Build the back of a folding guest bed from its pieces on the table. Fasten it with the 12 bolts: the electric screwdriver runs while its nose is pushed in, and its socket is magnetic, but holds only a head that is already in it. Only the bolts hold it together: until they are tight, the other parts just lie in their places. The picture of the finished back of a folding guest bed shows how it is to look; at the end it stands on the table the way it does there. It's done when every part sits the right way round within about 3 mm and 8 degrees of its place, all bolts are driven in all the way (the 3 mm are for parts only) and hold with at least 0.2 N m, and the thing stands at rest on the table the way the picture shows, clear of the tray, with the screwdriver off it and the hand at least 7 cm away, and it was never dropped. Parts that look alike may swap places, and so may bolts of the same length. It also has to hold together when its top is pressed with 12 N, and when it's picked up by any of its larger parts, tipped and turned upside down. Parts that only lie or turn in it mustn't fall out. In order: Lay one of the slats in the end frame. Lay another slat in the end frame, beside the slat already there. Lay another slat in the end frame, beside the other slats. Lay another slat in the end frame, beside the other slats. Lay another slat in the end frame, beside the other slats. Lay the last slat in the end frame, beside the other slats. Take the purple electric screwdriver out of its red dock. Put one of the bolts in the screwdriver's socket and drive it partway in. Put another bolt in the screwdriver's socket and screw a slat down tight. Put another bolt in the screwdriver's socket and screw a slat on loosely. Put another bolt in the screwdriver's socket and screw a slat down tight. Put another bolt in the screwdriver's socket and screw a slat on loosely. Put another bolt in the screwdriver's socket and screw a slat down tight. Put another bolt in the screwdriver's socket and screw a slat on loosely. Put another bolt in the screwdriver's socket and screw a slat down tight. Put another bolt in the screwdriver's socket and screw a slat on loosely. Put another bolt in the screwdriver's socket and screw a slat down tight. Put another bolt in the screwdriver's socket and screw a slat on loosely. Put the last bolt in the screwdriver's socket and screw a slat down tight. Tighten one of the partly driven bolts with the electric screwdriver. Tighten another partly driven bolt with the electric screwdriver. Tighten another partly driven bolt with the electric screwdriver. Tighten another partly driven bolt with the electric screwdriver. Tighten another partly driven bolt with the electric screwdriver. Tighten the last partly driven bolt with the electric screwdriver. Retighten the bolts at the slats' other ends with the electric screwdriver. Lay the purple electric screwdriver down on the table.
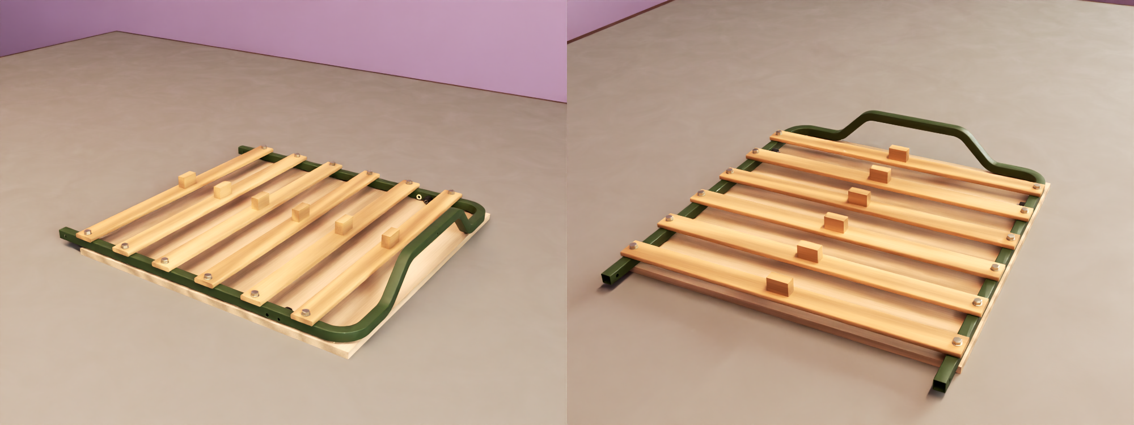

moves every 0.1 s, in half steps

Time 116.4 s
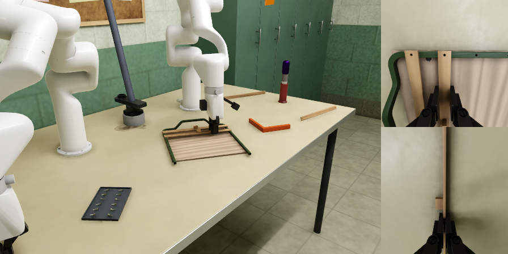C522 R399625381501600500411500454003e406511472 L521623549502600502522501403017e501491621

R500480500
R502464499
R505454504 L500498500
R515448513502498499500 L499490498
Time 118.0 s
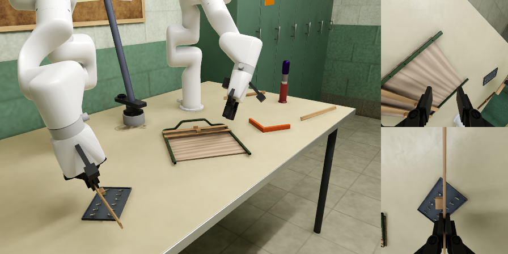C522 R436607423517597517419524446003e399493500 L532598520468588464468454417043e506493618

R568490581510494490500 L531460423452538507500
R565492581510494490500 L524472443462528504500
R565494581510494487500 L516482462474518502500
R569494583510494487500 L507492482486508501500
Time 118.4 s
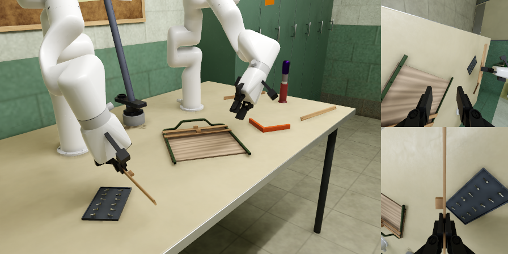C522 R450605440524594524423533445003e396491506 L538590505454573449453432445043e512497611

R569492583509494488500
R571492584509494488500 L499502498
R570492580509496488500
R571492582509496488500
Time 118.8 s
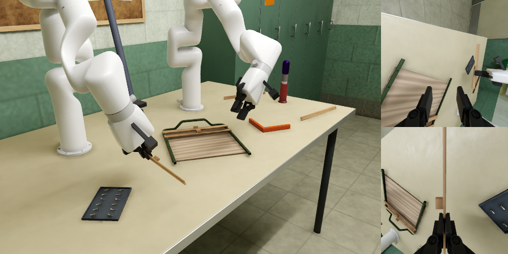C522 R467603460531589532430544445003e396490510 L539590504453571447452429448043e512497610

R573492580509494488500
R568494581509494488500
R569490583509496488500
R569490586509496488500
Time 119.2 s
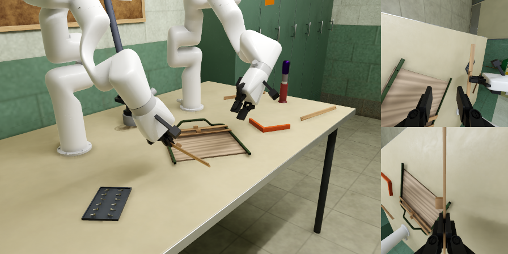C522 R480602475536585538435552445003e397490513 L539590504453571447452429448043e512497611

R568492584509496488500
R565492581507496487500
R569488583507494487500
R567488583507496487500
